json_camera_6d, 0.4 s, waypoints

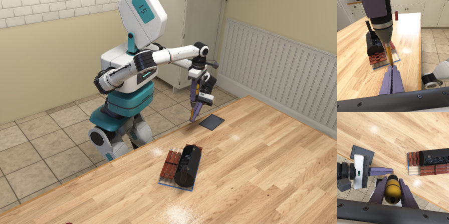R 136 -81 1615, -6 83 55, -48 46 -75, 36. L 131 42 1712, -42 86 -30, -88 -30 37, 2. Base. Camera 1094, 6 -83 -55
{"right": {"position": [0.136, -0.081, 1.615], "rotation": [0.878, 0.308, -0.367, -0.475, 0.459, -0.751], "gripper": 0.036}, "left": {"position": [0.131, 0.042, 1.712], "rotation": [-0.221, -0.419, -0.881, -0.879, -0.305, 0.366], "gripper": 0.002}, "base": [0.000, 0.000, 0.000]}

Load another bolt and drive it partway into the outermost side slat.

{"right": {"position": [0.134, -0.079, 1.612], "rotation": [0.877, 0.307, -0.369, -0.477, 0.461, -0.748], "gripper": 0.026}, "left": {"position": [0.130, 0.043, 1.711], "rotation": [-0.175, -0.511, -0.841, -0.879, -0.303, 0.368], "gripper": 0.000}, "base": [0.000, 0.000, 0.000]}
